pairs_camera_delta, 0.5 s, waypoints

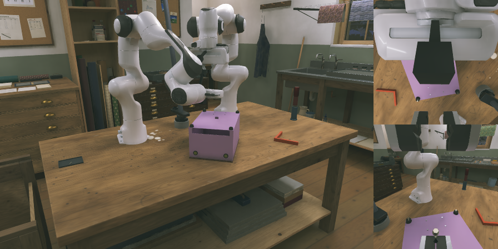R 105 -162 1335, 49 -17 86, 87 13 -47, 2. L 106 -263 1312, 3 95 32, -87 -13 47, 17. Camera 592, -3 -95 -32

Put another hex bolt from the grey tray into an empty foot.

R: grip=+1 | L: position x=+2 y=+75 z=+24
